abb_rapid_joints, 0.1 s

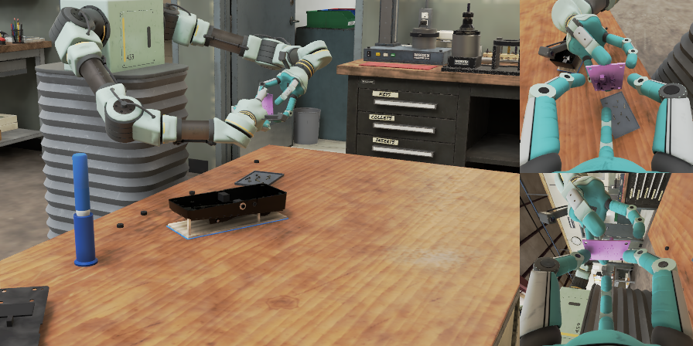R joints 52 27 -60 70 -52 84 -91, 500 7 226, -26 96 11, -47 -3 -88, 50, tips 0 -34 146, 30 19 146, -26 15 145. L joints 69 34 -68 80 148 -84 72, 524 44 220, -21 -82 -53, -92 -1 38, 69, tips 0 43 147, 37 -22 146, -37 -21 147. Torso joints 366. Base. Camera 1443 -1809 576, -44 86 -26, 89 46 0
T_ROB_R: MoveAbsJ [51.8,26.8,-59.7,70.2,-51.8,83.5,-91.5], vmax, fine, tool0;
T_ROB_R: g_MoveTo 50.3;
T_ROB_R: Set_thumb [0.0,-34.5,146.4];
T_ROB_R: Set_index [29.7,19.1,146.3];
T_ROB_R: Set_middle [-25.7,14.8,145.3];
T_ROB_L: MoveAbsJ [68.8,34.4,-67.6,80.3,148.1,-83.9,71.7], vmax, fine, tool0;
T_ROB_L: g_MoveTo 69.5;
T_ROB_L: Set_thumb [0.0,43.0,146.5];
T_ROB_L: Set_index [37.1,-21.6,146.3];
T_ROB_L: Set_middle [-36.6,-21.1,147.1];
Set_torso [366.0];
Set_base [0.0,0.0,0.0];

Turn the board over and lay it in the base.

T_ROB_R: g_MoveTo 35.6;
T_ROB_R: Set_thumb [0.0,-30.3,145.0];
T_ROB_R: Set_index [25.6,14.2,144.8];
T_ROB_R: Set_middle [-25.5,14.6,144.9];
T_ROB_L: MoveAbsJ [69.0,35.7,-67.2,78.9,150.1,-86.3,70.8], vmax, fine, tool0;
T_ROB_L: g_MoveTo 69.9;
T_ROB_L: Set_thumb [0.0,43.2,146.7];
T_ROB_L: Set_index [37.0,-21.5,146.6];
T_ROB_L: Set_middle [-37.0,-21.2,147.1];
